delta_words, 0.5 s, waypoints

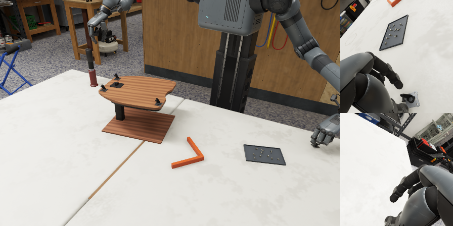R -359 353 1241, -1 100 1, -82 0 -58, 12, tips 17 26 123, 25 67 125, 6 44 75, -13 40 67. L 631 615 761, 0 100 0, 90 0 43, 14, tips 17 -25 124, 25 -67 125, 6 -44 75, -13 -40 66. Base. Camera 1406, 1 54 84, 100 -2 0

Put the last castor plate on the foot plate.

R right 0 open 1t500500500i500500500m500500500r500500500 L right 1 down 5 near 1 tipaway 0t500500500i500500500m500500500r500500500 B500500500
